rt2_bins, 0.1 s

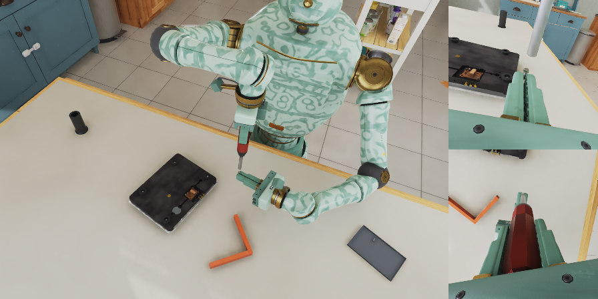R 483 -40 1064, 0 0 -100, -98 -18 0, 30. L 486 -31 873, -21 -97 -11, -98 21 0, 2. Base. Camera 1017 98 1671, -59 -21 -78, -39 92 4

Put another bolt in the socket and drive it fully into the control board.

0 128 128 127 128 128 128 209 128 128 128 128 128 128 242 128 128 128
